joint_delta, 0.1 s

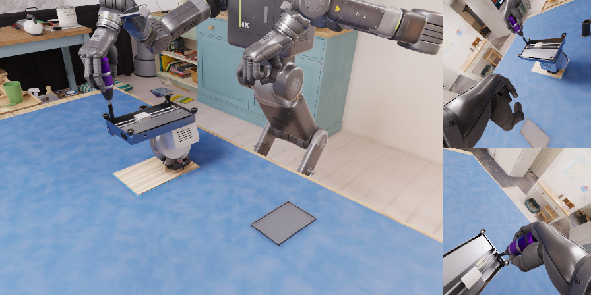R joints 68 6 -37 70 34 -86 17, 629 -32 306, 0 4 -100, 94 34 1, 28, tips 14 28 124, 24 71 125, 6 70 125, -10 43 56, -22 41 51. L joints 69 80 -55 121 90 -67 6, 401 296 322, 0 0 -100, -82 57 0, 3, tips 18 -33 106, 18 -60 108, 7 -43 74, -10 -40 66, -22 -39 59. Torso joints 342. Base. Camera 1058 834 621, -62 -62 -49, -71 70 0

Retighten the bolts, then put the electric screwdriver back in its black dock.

R500507510491546515425485t502533487i498486496m500482493r500500500l500500501 L500500500500501500499499t500500500i500501500m499500500r500500499l500500500 B500500500
